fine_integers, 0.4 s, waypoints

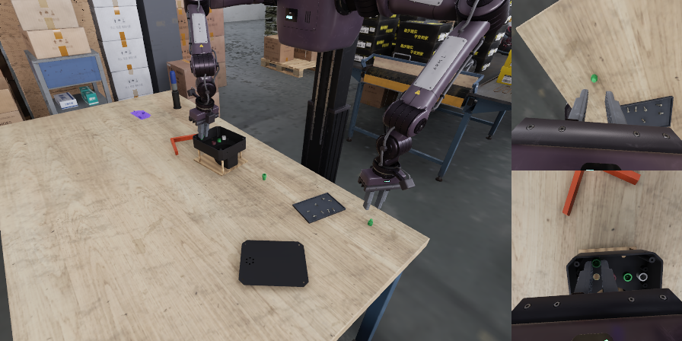R 466 -157 871, 4 -20 -98, -98 -19 0, 13. L 266 494 835, -1 -3 -100, 87 -50 1, 27. Base. Camera 958 787 1394, -52 -65 -55, -78 62 1
46567,-15721,87050,23125,-19080,2370,1300,26634,49351,83495,26952,15657,-391,2723,0,0,0

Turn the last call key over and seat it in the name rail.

46567,-16001,86228,23102,-19079,2372,0,26337,50565,81822,27125,15846,-135,2723,1,-2,2
